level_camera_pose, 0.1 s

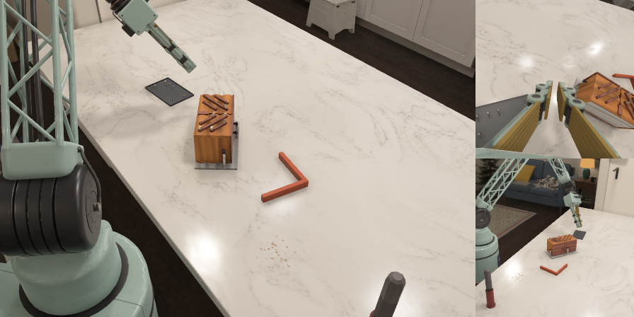R -154 678 1234, 64 76 -5, 25 -27 -93, 12. Base. Camera 822, 0 65 76, 100 0 0
R461670558564576495525473407012 B500500500

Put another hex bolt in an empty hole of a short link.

R456675567548588505544481412012
